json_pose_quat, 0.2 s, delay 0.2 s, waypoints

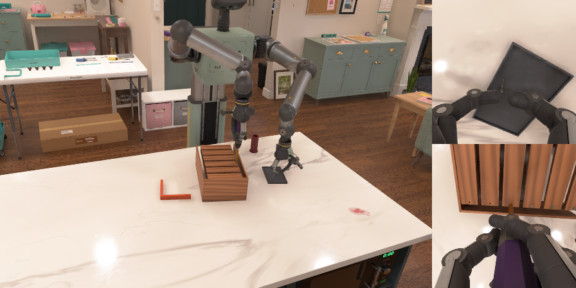R 569 -121 1010, 4 0 -100, -99 13 -4, 23, tips 0 -10 144, 23 -9 141, 0 31 146, -23 -9 141. L 577 121 789, -2 5 -100, 10 -99 -5, 8, tips 0 14 129, 23 -102 129, 0 -12 130, -23 -101 131. Base. Camera 1864 -816 1729, -81 36 -46, 38 92 5
{"right": {"position": [0.569, -0.121, 1.010], "rotation": [0.016, -0.660, 0.751, -0.016], "gripper": 0.023, "thumb": [0.000, -0.010, 0.144], "index": [0.023, -0.009, 0.141], "middle": [0.000, 0.031, 0.146], "ring": [-0.023, -0.009, 0.141]}, "left": {"position": [0.577, 0.121, 0.789], "rotation": [0.027, -0.998, -0.050, 0.007], "gripper": 0.008, "thumb": [0.000, 0.014, 0.129], "index": [0.023, -0.102, 0.129], "middle": [0.000, -0.012, 0.130], "ring": [-0.023, -0.101, 0.131]}, "base": [0.000, 0.000, 0.000]}

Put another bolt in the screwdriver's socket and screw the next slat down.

{"right": {"position": [0.568, -0.121, 1.004], "rotation": [0.014, -0.656, 0.754, -0.015], "gripper": 0.008, "thumb": [0.000, 0.014, 0.129], "middle": [0.000, -0.004, 0.132], "ring": [-0.023, -0.008, 0.141]}, "left": {"thumb": [0.000, 0.014, 0.128], "ring": [-0.023, -0.103, 0.128]}}
